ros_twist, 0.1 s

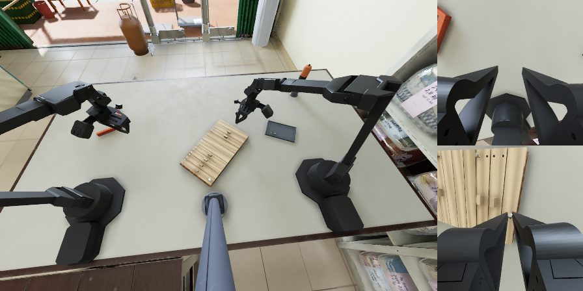R 366 -146 68, -15 34 -93, 82 -48 -31, 6. L 302 342 149, 1 0 -100, -48 -88 -1, 34. Head -6 60. Camera -94 -7 652, 50 -5 -87, -10 -100 0

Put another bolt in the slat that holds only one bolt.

right_twist: {linear: {x: 0.028, y: 0.212, z: -0.002}, angular: {x: 0.11, y: -0.65, z: 1.36}}
right_gripper: {position: 0.001}
left_twist: {linear: {x: 0.000, y: 0.000, z: 0.000}, angular: {x: 0.00, y: 0.00, z: 0.00}}
left_gripper: {position: 0.033}
head: {pan: 0.00, tilt: 0.00}
